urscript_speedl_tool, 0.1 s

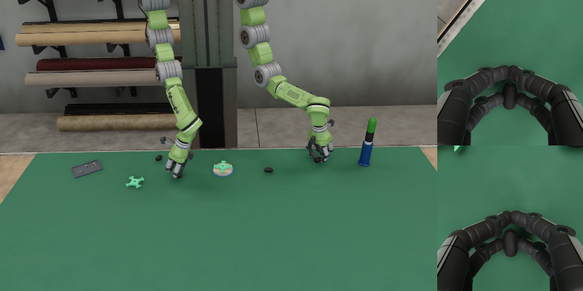R -211 938 1236, -32 94 12, 35 0 94, 0, tips 18 -3 146, 18 7 146, -18 15 146, -18 -15 146. L 390 939 1318, 18 97 15, 65 0 -76, 0, tips 18 3 146, 18 -7 146, -18 -14 146, -18 14 145. Base. Camera 963, -2 55 83, 100 3 0

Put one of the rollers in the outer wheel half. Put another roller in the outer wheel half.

speedl(in_tool([0.007, 0.000, -0.015, 0.00, 0.00, 0.00]), a=5) # right
rq_move(255) # right
set_thumb([0.000, 0.000, 0.000]) # right
set_index([0.000, 0.000, 0.000]) # right
set_middle([0.000, 0.000, 0.000]) # right
set_ring([0.000, 0.000, 0.000]) # right
speedl(in_tool([0.002, -0.001, -0.010, 0.00, 0.00, 0.00]), a=5) # left
rq_move(255) # left
set_thumb([0.000, 0.000, 0.000]) # left
set_index([0.000, 0.000, 0.000]) # left
set_middle([0.000, 0.000, 0.000]) # left
set_ring([0.000, 0.000, 0.000]) # left
set_base([0.000, 0.000, 0.00])
